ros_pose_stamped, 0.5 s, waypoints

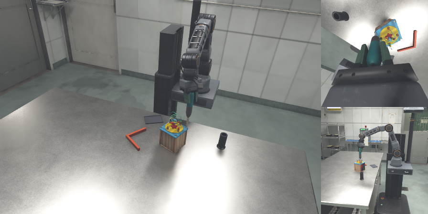R 97 -462 293, 16 -14 -98, -68 -74 0, 30. Base. Camera 269 -1441 872, -27 80 -54, 94 35 5
pose: {position: {x: 0.0971, y: -0.4622, z: 0.2928}, orientation: {x: 0.926, y: -0.362, z: 0.099, w: 0.039}}
gripper: {position: 0.0303}
base: {forward: 0.0000, left: 0.0000, turn_left: 0.000}

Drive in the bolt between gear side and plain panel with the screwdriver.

pose: {position: {x: 0.0970, y: -0.4619, z: 0.2886}, orientation: {x: 0.926, y: -0.362, z: 0.097, w: 0.042}}
gripper: {position: 0.0000}
